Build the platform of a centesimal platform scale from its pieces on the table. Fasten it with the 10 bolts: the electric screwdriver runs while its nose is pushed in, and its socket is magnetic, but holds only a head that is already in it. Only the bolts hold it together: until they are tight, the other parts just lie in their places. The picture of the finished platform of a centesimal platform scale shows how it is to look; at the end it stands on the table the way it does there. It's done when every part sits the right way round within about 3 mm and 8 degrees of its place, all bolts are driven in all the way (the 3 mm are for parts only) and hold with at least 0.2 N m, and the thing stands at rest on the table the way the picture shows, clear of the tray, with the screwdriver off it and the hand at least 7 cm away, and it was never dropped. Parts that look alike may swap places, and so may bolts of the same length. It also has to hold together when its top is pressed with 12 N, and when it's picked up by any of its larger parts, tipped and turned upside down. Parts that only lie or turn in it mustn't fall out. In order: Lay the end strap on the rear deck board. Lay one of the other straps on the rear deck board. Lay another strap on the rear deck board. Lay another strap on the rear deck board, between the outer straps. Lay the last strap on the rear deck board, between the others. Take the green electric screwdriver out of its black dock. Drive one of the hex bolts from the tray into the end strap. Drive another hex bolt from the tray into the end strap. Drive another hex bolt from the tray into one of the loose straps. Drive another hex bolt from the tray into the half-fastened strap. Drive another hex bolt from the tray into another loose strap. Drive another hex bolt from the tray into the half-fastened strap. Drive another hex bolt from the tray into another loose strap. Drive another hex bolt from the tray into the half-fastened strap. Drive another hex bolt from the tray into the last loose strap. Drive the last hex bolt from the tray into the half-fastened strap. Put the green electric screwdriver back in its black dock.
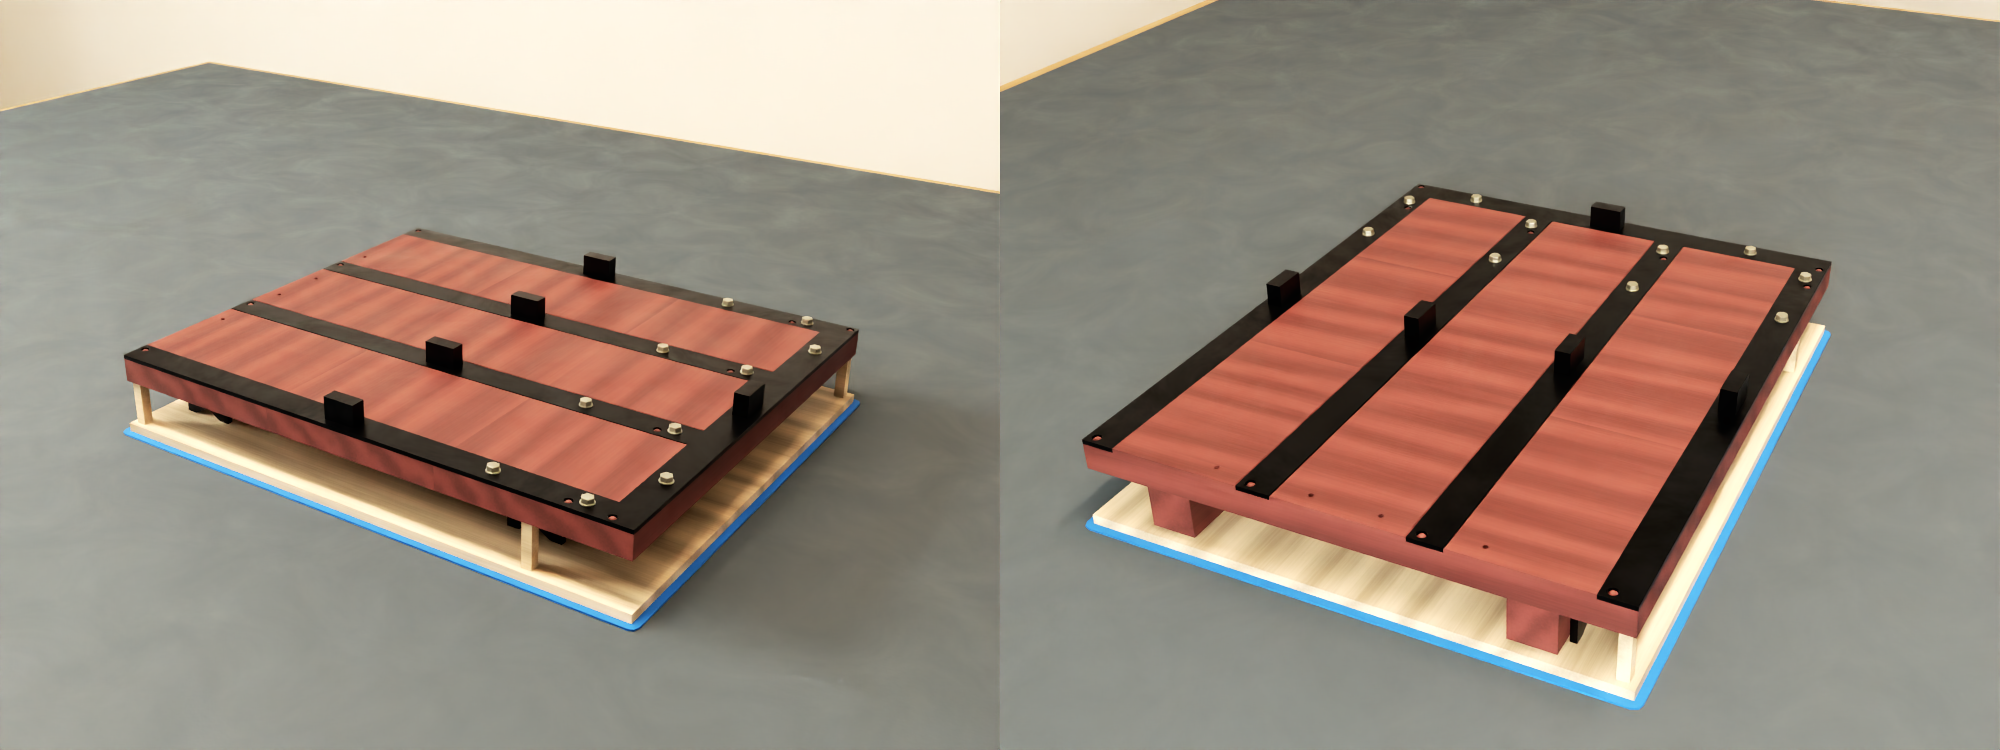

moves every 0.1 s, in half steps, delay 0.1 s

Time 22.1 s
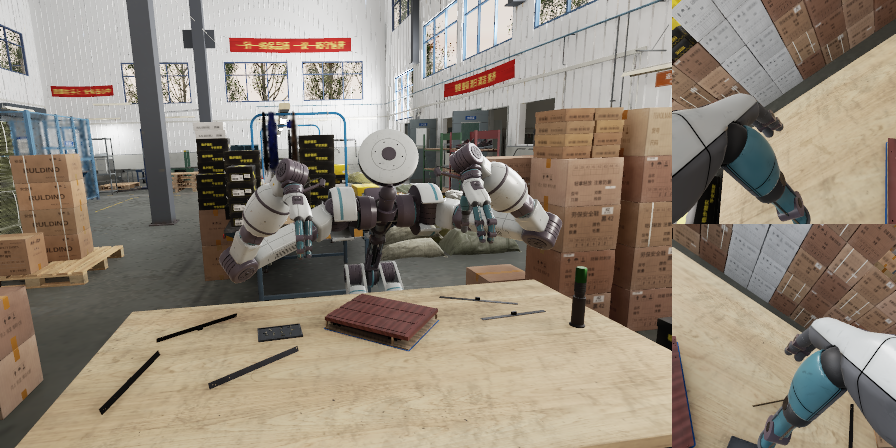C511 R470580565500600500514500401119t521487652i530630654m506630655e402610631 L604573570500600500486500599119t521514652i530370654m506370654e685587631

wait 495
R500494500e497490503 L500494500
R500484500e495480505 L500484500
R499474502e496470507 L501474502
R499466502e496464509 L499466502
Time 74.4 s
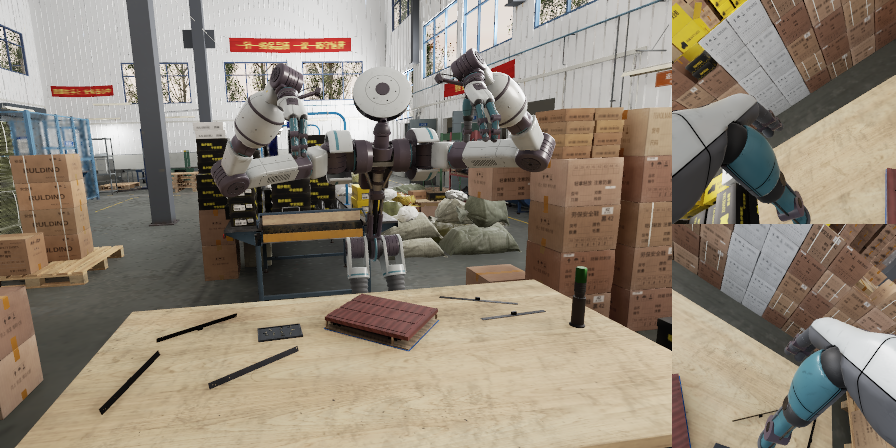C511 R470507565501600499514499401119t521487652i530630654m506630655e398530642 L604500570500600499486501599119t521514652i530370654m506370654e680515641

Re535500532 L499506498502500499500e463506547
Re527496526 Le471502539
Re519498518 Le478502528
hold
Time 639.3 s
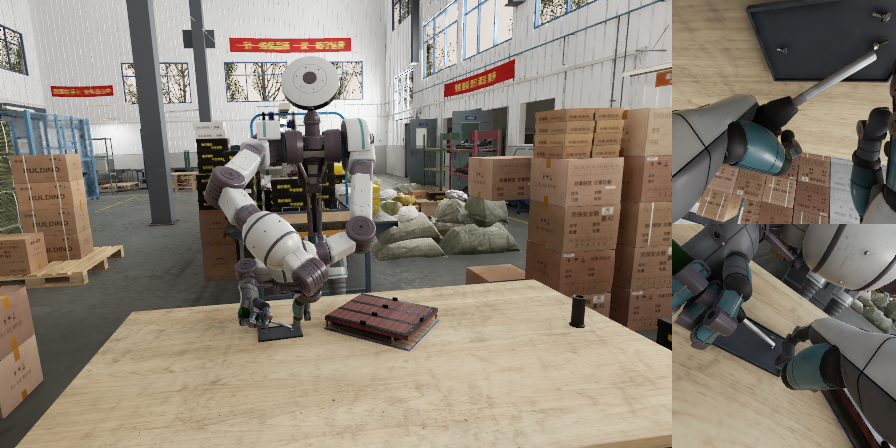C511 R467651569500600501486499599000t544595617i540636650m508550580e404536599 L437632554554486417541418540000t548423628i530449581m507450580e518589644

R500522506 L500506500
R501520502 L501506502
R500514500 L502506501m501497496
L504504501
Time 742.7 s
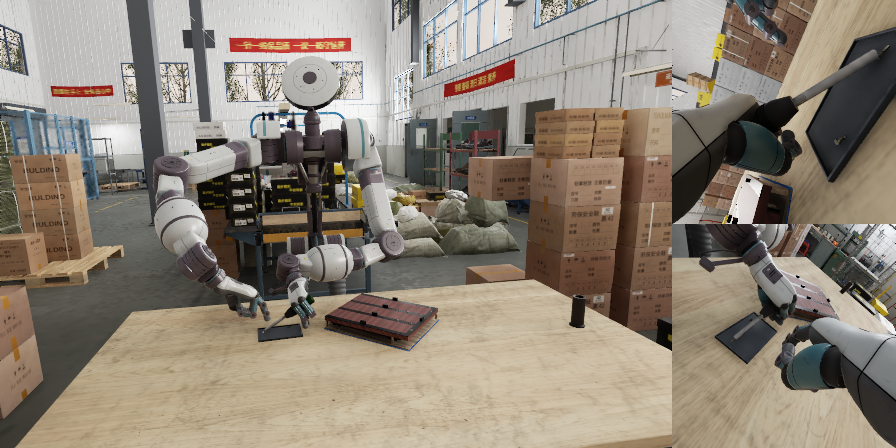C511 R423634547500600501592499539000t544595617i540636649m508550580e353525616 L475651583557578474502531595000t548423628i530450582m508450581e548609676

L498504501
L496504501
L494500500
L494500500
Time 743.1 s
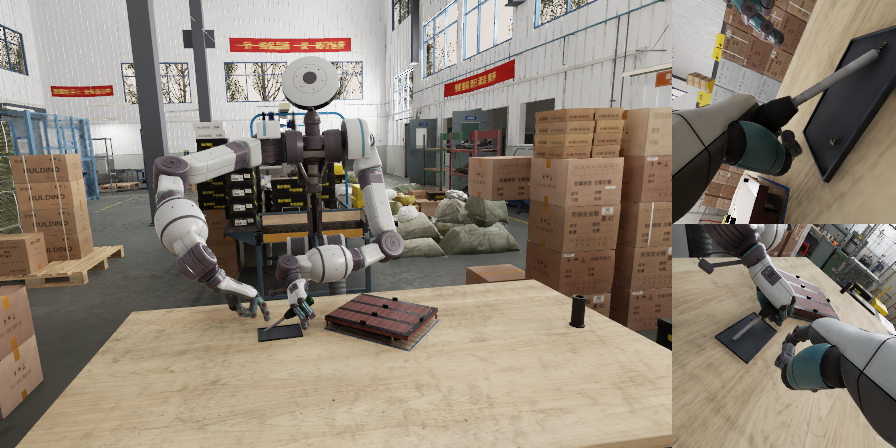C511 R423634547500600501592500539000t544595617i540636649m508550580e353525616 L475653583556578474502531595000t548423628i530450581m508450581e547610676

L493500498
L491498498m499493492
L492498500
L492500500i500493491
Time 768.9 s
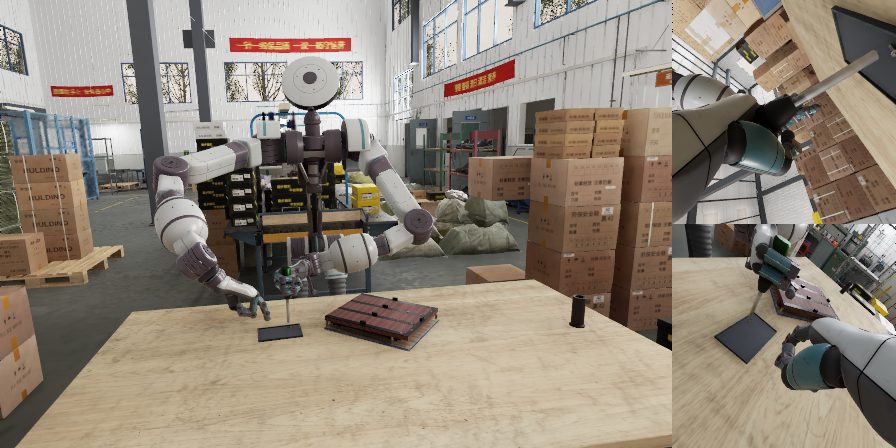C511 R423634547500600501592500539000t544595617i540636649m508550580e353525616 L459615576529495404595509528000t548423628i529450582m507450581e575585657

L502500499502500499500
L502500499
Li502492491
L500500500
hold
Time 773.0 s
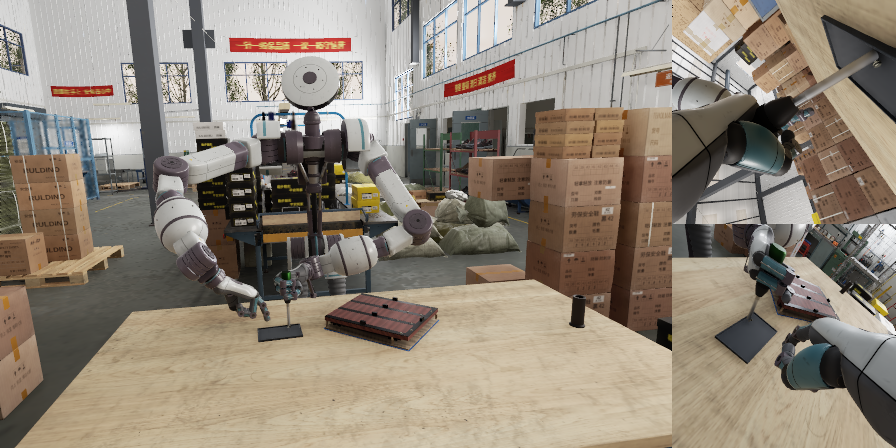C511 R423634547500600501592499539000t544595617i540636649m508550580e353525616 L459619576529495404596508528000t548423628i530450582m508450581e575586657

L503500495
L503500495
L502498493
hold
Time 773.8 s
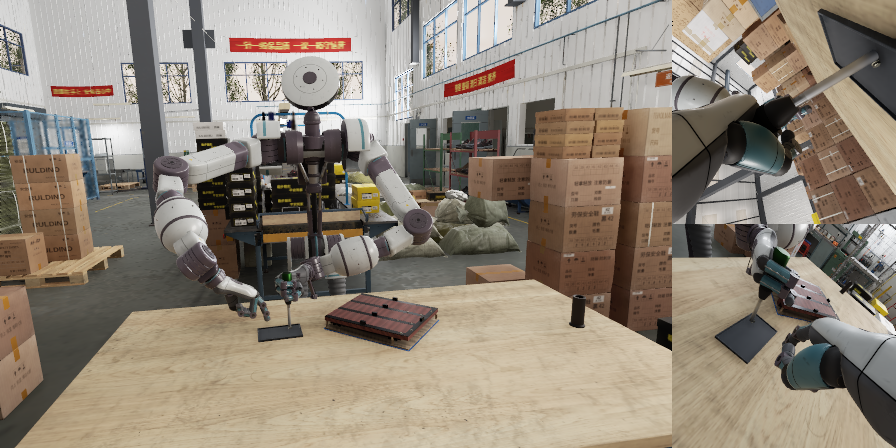C511 R423634547500600501592499539000t544595617i540636649m508550580e353525616 L460619574529495404596508528000t548423628i529450582m508450581e575586657

L500494500
L499490502i501492491
L499484502
L501480502i502492491
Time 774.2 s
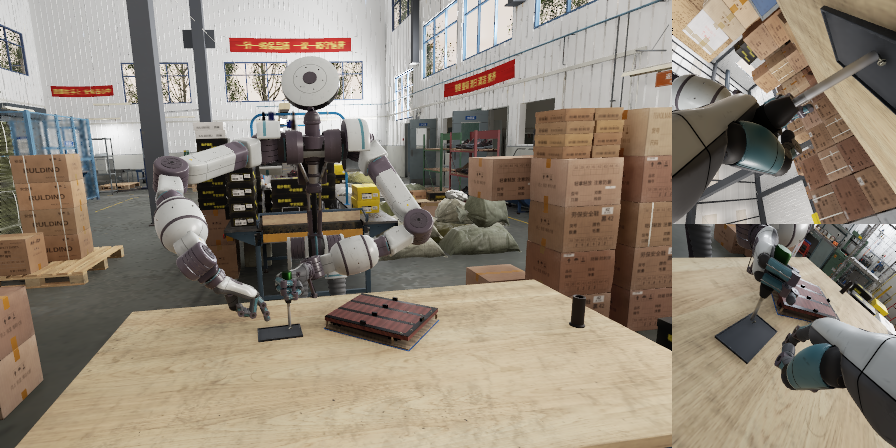C511 R423634547500600501592499539000t544595617i540636649m508550580e353525616 L459617574529495404596508528000t547423628i529450582m507450581e575585657

L501484502
hold
L500498500
hold
hold
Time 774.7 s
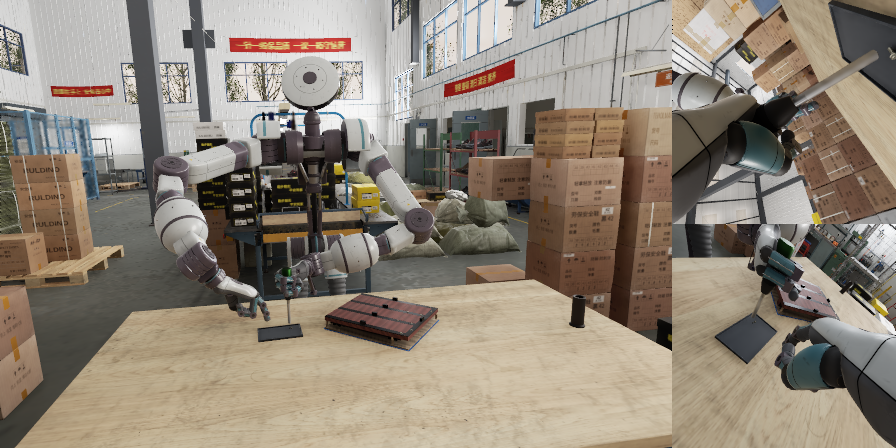C511 R423634547500600501592499539000t544595617i540636649m508550580e353525616 L460615574529495404596508528000t548423628i530450582m508450581e576585656

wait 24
Lm501492492
hold
hold
Li501493491
Lm500492492
hold
Li501492491
hold
hold
Li501493491
Lm499492492
Li501492491
hold
hold
hold
hold
hold
hold
hold
Lm500493492
hold
hold
hold
Lm501493492
hold
hold
Li501493491
hold
Li501492491
hold
hold
Li501493491m500493492
hold
Li501492491
hold
hold
hold
Lm499493492
L500496500502502499500
L498488499502508499500
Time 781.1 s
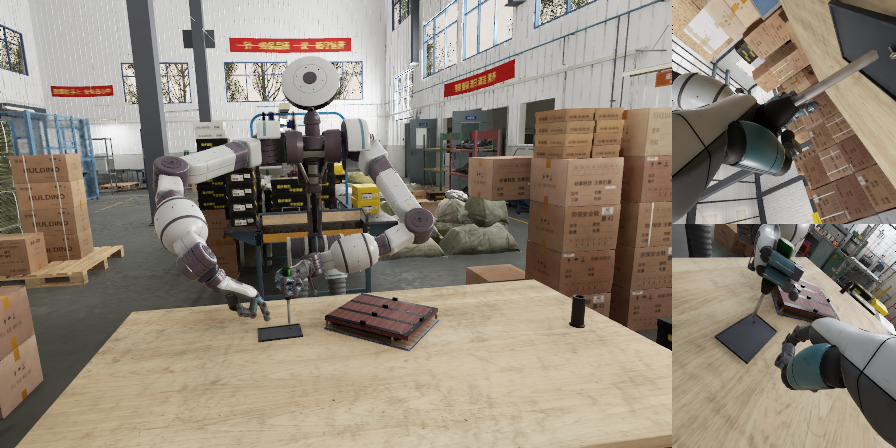C511 R423634547500600501592499539000t544595617i540636649m508550580e353525616 L460615574529495404596508528000t548423628i530450582m508450581e576585656

L497484495502516501500e523470486
L499488488502526501500
L499494482502534501500
L501504481504536501500
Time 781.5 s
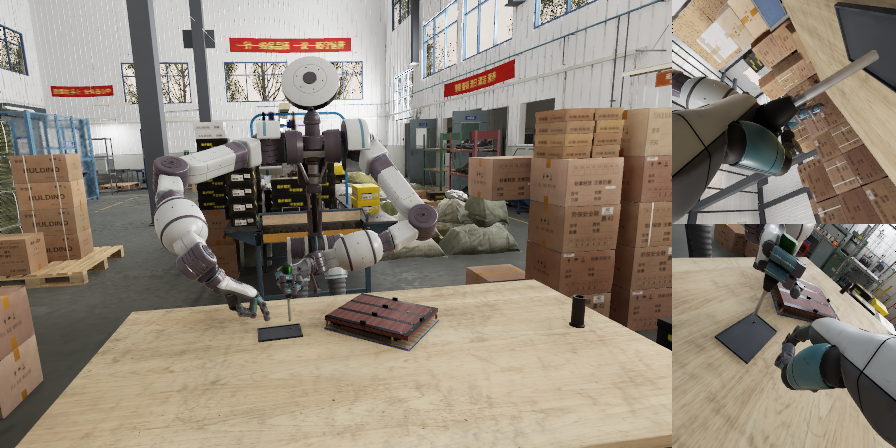C511 R423634547500600501592499539000t544595617i540636649m508550580e353525616 L458613573518495402598508518000t548423628i530450582m507450581e581579654

L500512485504532501500m500493492e532458488
L500516492504524501500
L499514496502514499500
L499508498502506499500m501493492
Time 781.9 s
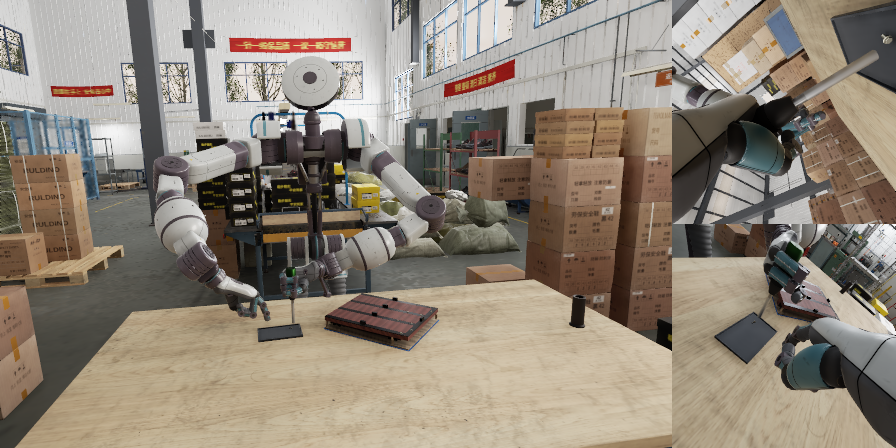C511 R423634547500600501592500539000t544595617i540636649m508550580e353525616 L457615570497497400600509497000t548423628i530450582m507450581e587572652

hold
hold
hold
Li501493491
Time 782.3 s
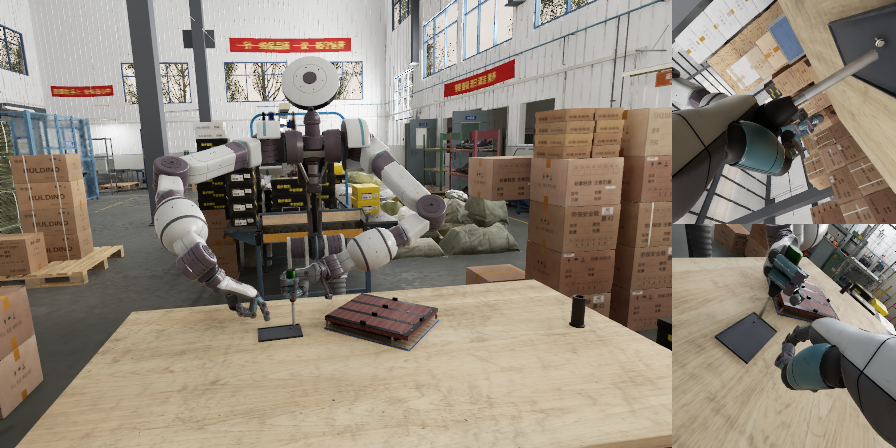C511 R423634547500600501592499539000t544595617i540636649m508550580e353525616 L457616570494497400599508494000t548423628i530450582m508450581e587571652

hold
hold
hold
hold
hold
Lm500493491
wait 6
Lm500492492
hold
hold
hold
hold
hold
Li502493492
hold
hold
hold
hold
Li501493492
hold
hold
hold
hold
L500502500
L498508501i500493492
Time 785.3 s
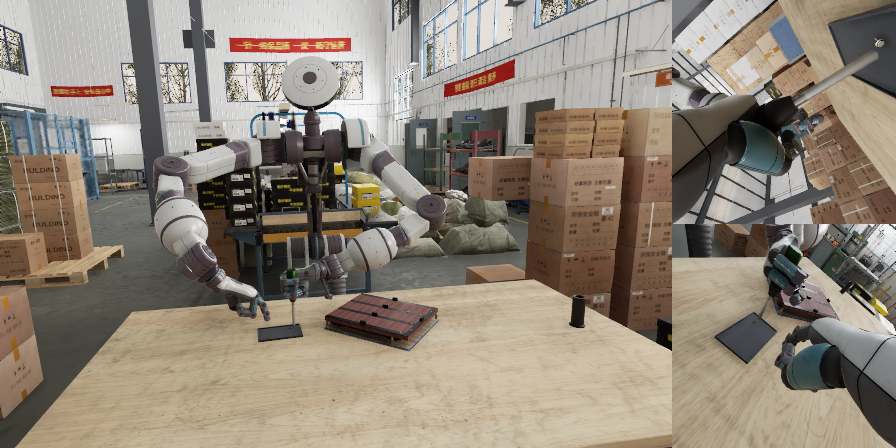C511 R423634547500600501592499539000t544595617i540636649m508550580e353525616 L457616570494497400599508494000t548423628i530450582m508450581e587571652

L498512501
L498514501
L500510500
L498506501
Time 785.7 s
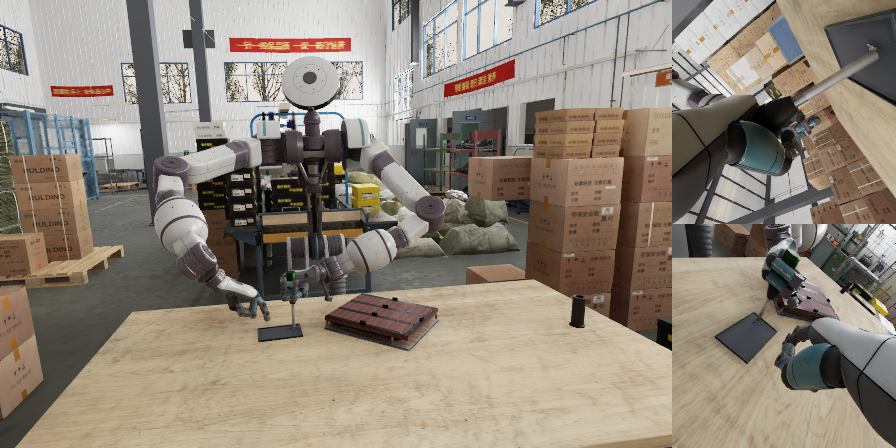C511 R423634547500600501592499539000t544595617i540636649m508550580e353525616 L457618570494497400599508494000t548423628i529450582m508450581e586573653

L496502499
L494500500
L494498500i501493491
L494498502
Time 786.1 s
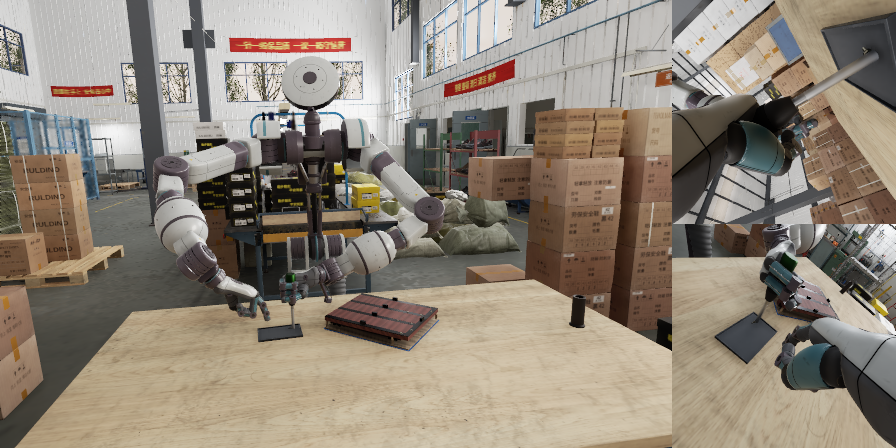C511 R423634547500600501592500539000t544595617i540636649m508550580e353525616 L456619570494497400599508494000t548423628i529450582m508450581e586574653

L494498502
L494500502
L496500499
L496500499
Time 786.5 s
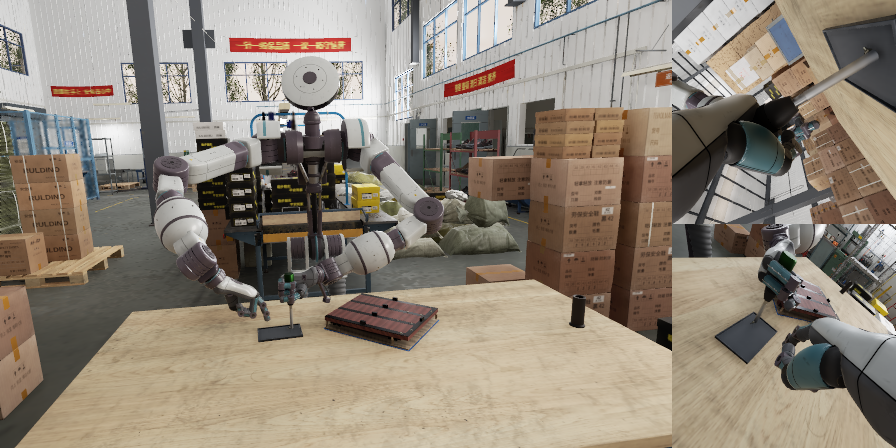C511 R423634547500600501592499539000t544595617i540636649m508550580e353525616 L455619570494497400599508494000t548423628i529450582m508450581e585574652

L494498500i502493491
L494498502
L494498502
L496500501
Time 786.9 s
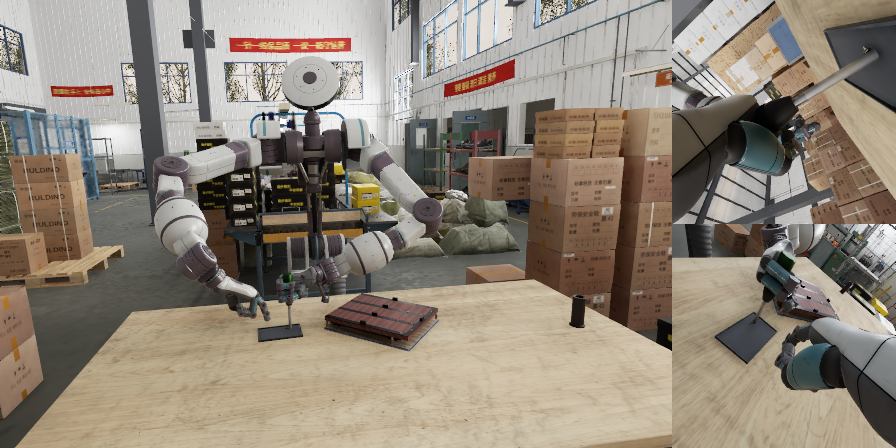C511 R423634547500600501592499539000t544595617i540636649m508550580e353525616 L454619570494497400599508494000t548423628i530450582m508450581e584574652

L496500501
L496500499
L494500500e496496493
L494500502i501493492
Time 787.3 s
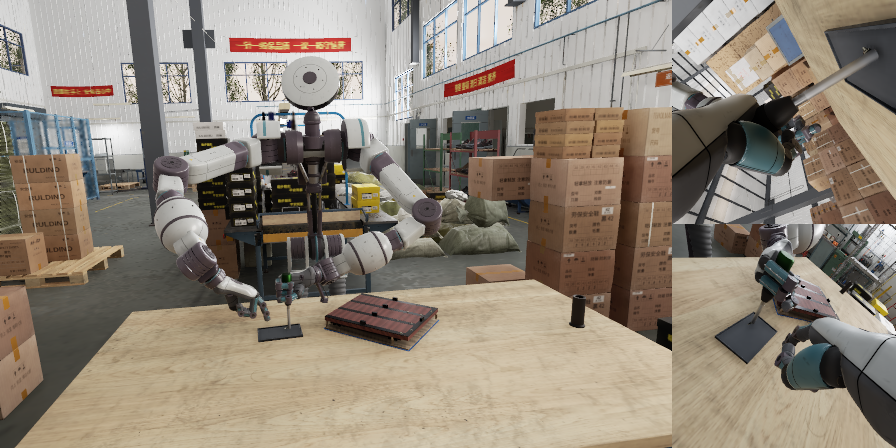C511 R423634547500600501592499539000t544595617i540636649m508550580e353525616 L453619570494497400599508494000t548423628i530450582m508450581e583575652

L494498502
L494498500
L494498500
L494498502
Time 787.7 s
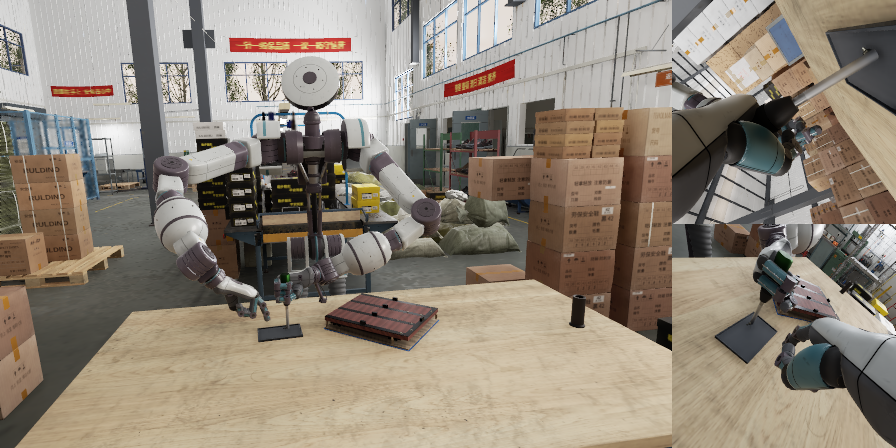C511 R423634547500600501592499539000t544595617i540636649m508550580e353525616 L452619570494497400599508494000t548423628i530450582m508450581e582575651

L494498502
L494498500i500493492
L496496499
L500492500
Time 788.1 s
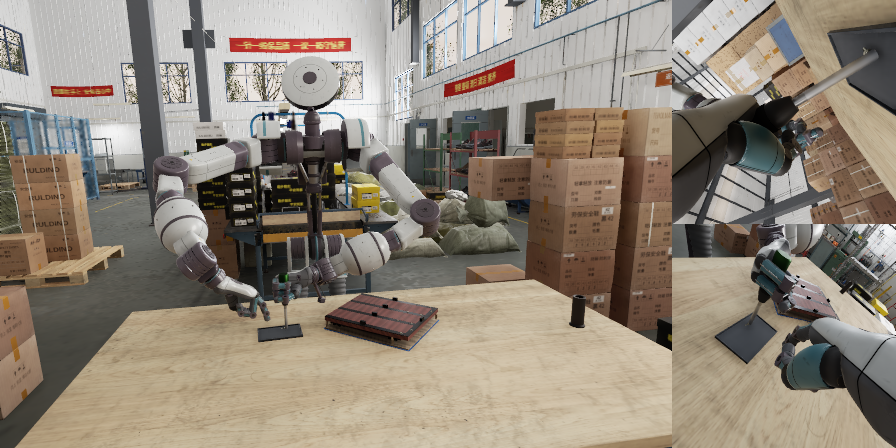C511 R423634547500600501592499539000t544595617i540636649m508550580e353525616 L450619570494497400599508494000t548423628i530450582m508450581e581575651

L504488501
L504482501
L502478499
Lm500492492
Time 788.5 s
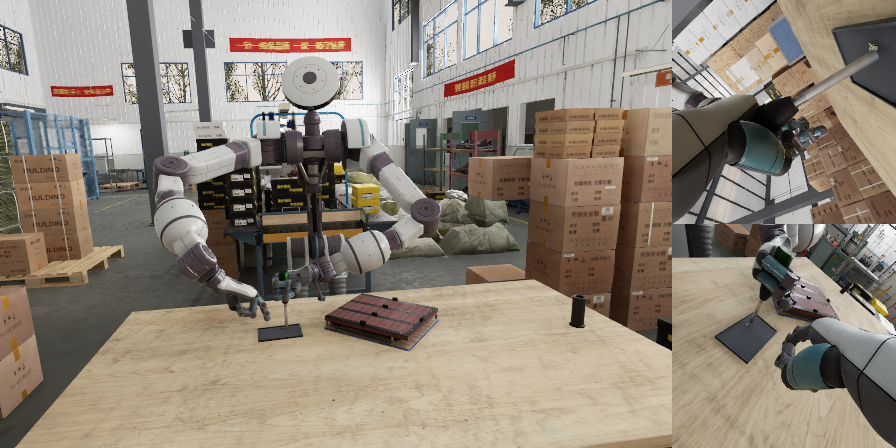C511 R423634547500600501592499539000t544595617i540636649m508550580e353525616 L451617570494497400599508494000t548423628i529450582m508450581e582574651

Li501493491
hold
hold
hold
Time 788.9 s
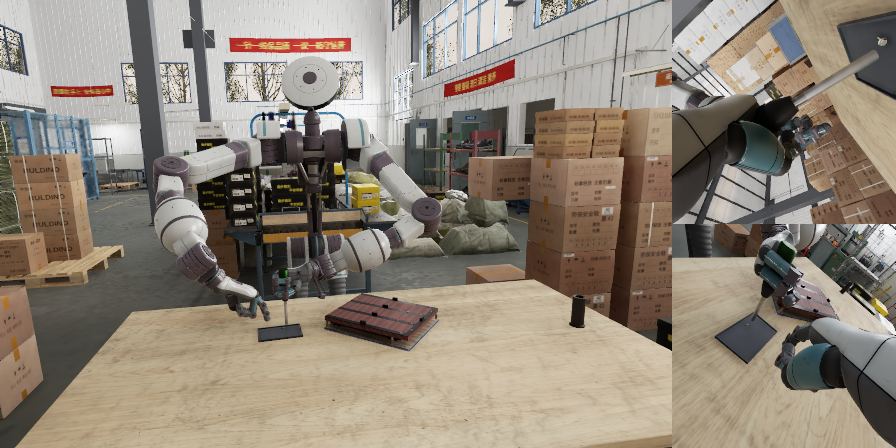C511 R423634547500600501592499539000t544595617i540636649m508550580e353525616 L451615570494497400599508494000t548423628i529450582m507450581e583574651

hold
Li502493491
hold
hold
hold
hold
hold
hold
hold
Li501493491
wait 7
Li500493492
hold
hold
hold
hold
hold
Li501493491
hold
hold
hold
hold
hold
Li502493491
hold
hold
hold
hold
hold
hold
Lm500493491
Li501493491
hold
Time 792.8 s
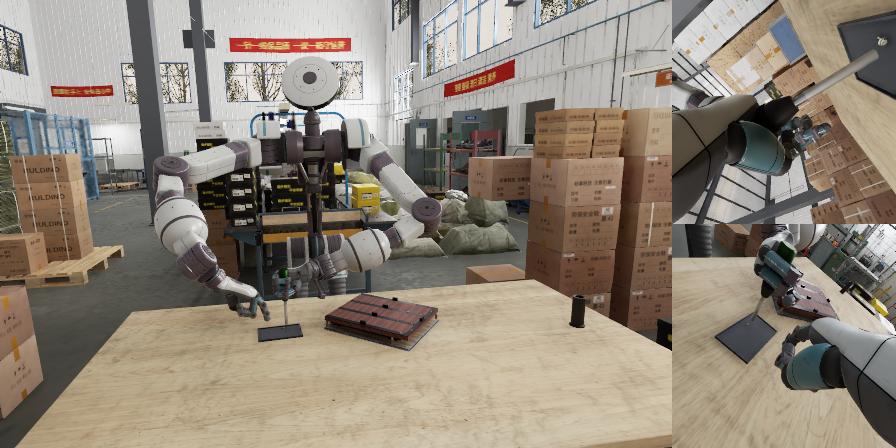C511 R423634547500600501592499539000t544595617i540636649m508550580e353525616 L451615570494497400599508494000t548423628i530450582m508450581e583574651

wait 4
Lm500492492
hold
hold
Li500493492
hold
hold
hold
L500488500
L498472501e506484490
L498452501i501493491
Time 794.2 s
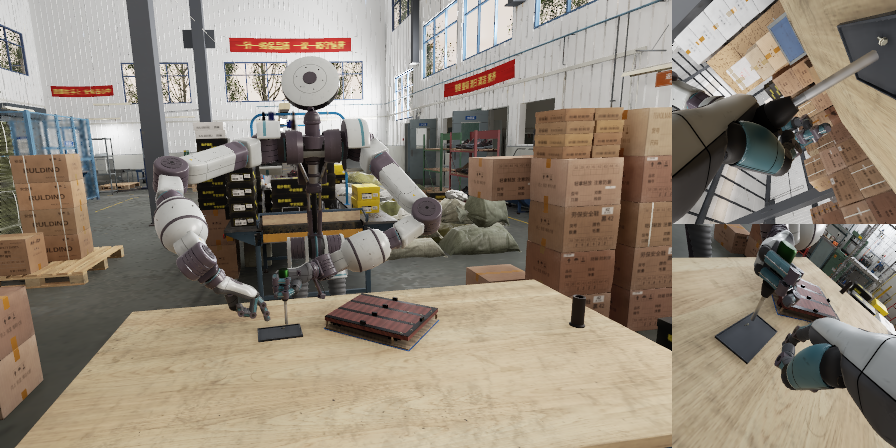C511 R423634547500600501592499539000t544595617i540636649m508550580e353525616 L451615570494497400599508494000t548423628i529450582m507450581e583574651

L500436500e517468485
L511424487504502493500
L524420465510506483500e537406461
L545440443516510473500
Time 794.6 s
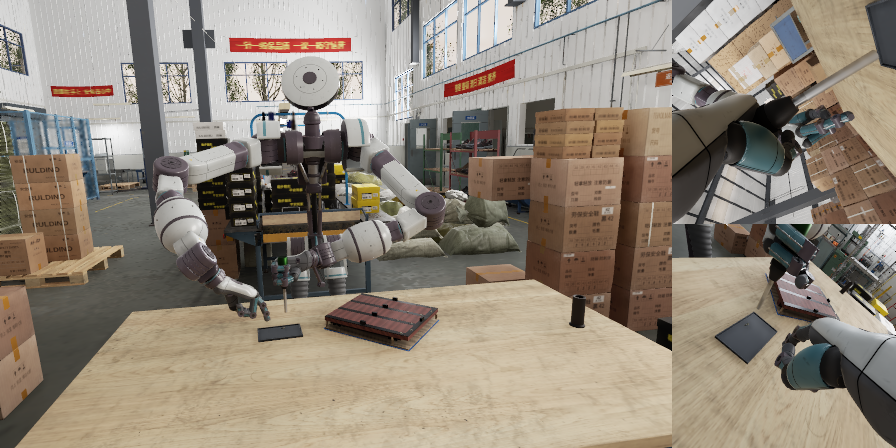C511 R423634547500600501592499539000t544595617i540636649m508550580e353526616 L451602569494498400600506494000t548423628i529450582m507450581e586567647

L566472427522512467500e545354457
L582504425526516466500i502493491
L590514427529516470500
L594522434531518475500m501492492e529382486
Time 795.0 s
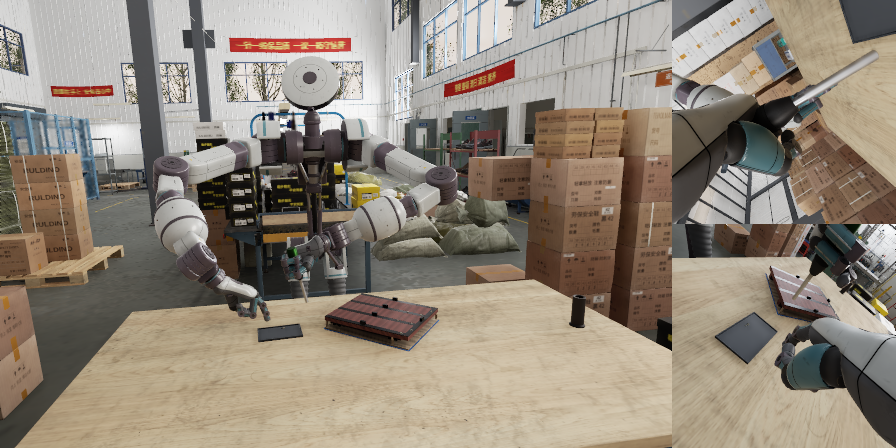C511 R423634547500600501592499539000t544595617i540636649m508550580e353525616 L463596556486512402598486484000t548423628i530450582m507450581e596540640

L598518439530518480500
L604512446529520484500
L607504451529522490500
L609494459528522497500
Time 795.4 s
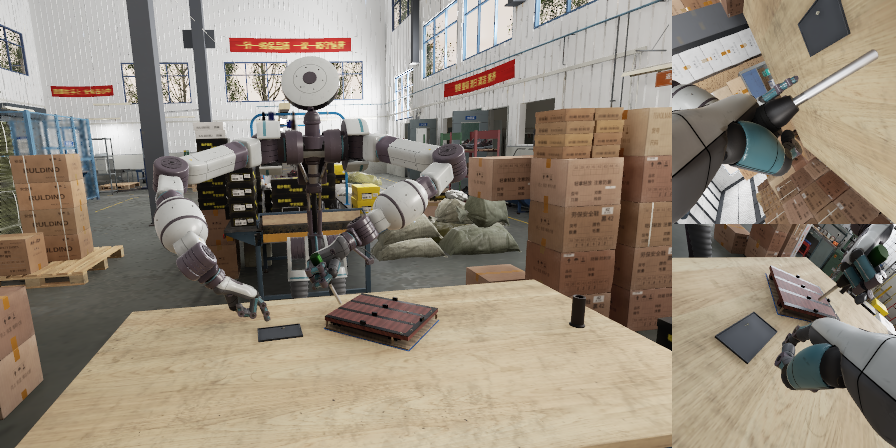C511 R423634547500600501592499539000t544595617i540636649m508550580e353525616 L483601544476532408592476468000t548423628i530450582m508450581e602522640

L609480467523522502500
L606464472519524510500m500492492
L602452478516524514500i500493491
L597440483511522518500
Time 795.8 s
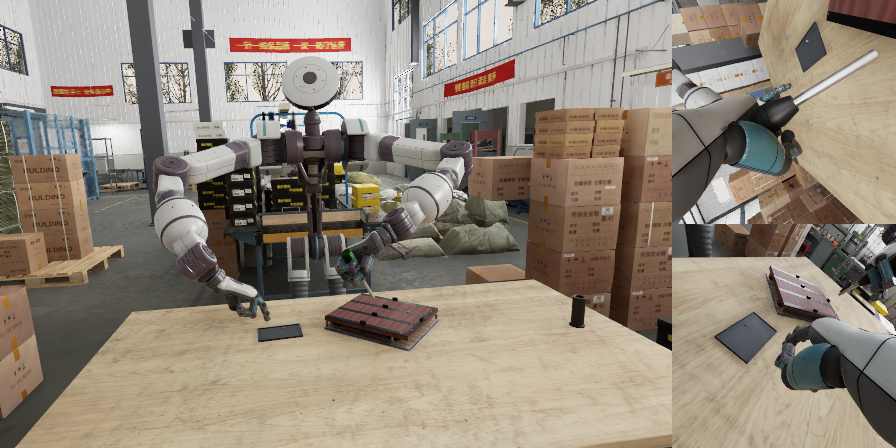C511 R423634547500600501592500539000t544595617i540636649m508550580e353525616 L504598537461545419585483450000t548423628i530450582m508450581e610521647

L593430486506520521500m499492492
L591428491500518523500
L587430494496518524500
L586428496494518524500
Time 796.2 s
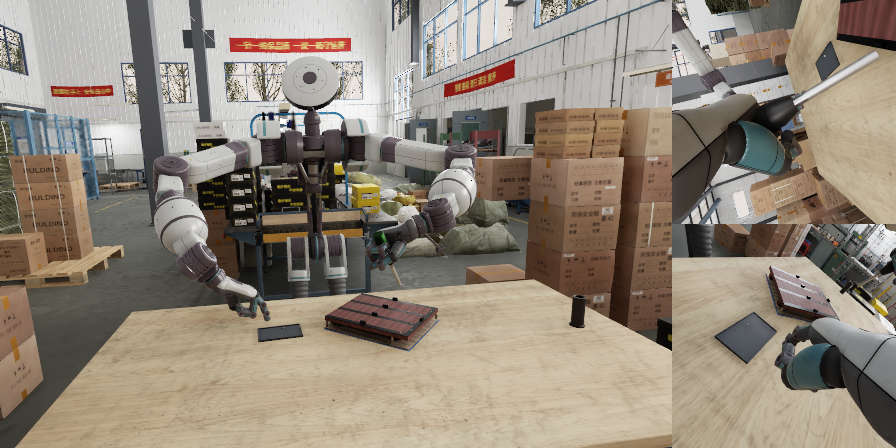C511 R423634547500600501592500539000t544595617i540636649m508550580e353525616 L523583535443540428578498437000t548423628i529450582m507450581e615524654

L584428499491516527500
L581428502489514528500
L579432508486514526500
L582438514482514527500
